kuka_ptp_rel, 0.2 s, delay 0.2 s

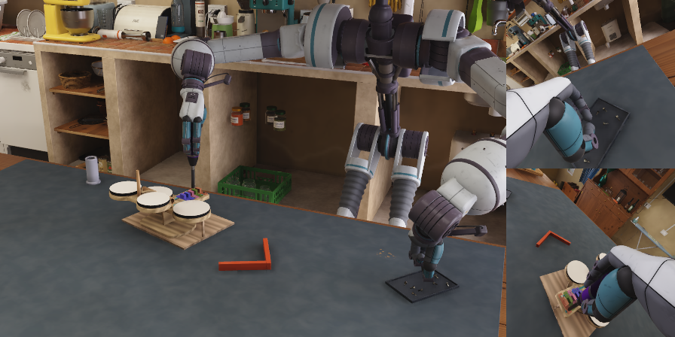R joints 39 80 -9 124 69 -60 17, 617 -404 968, 5 -4 -100, 94 34 3, 24, tips 22 36 153, 34 79 154, 9 82 154. L joints 107 39 -98 65 116 -100 -131, 731 305 789, -4 2 -100, 91 41 -3, 0, tips 24 -45 133, 27 -72 136, 9 -54 93. Torso joints 421. Base. Camera 2017 472 1547, -84 -41 -37, -44 90 0

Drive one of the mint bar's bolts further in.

R: PTP_REL {A1 0.40, A2 0.10, A3 0.09, A4 0.08, A5 0.34, A6 -0.36, A7 0.00}
R: GRIP(8.9)
L: PTP_REL {A1 0.00, A2 0.04, A3 0.01, A4 0.06, A5 0.00, A6 0.02, A7 0.01}
